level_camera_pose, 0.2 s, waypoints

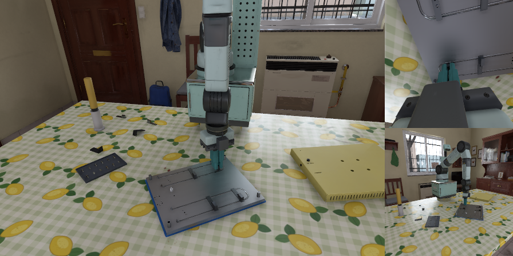R 62 484 669, 1 100 0, -93 1 -37, 7. Camera 1282, -2 46 89, 100 4 0
R516621417501600500407501463007

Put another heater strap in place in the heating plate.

R516622417500600500407500463000
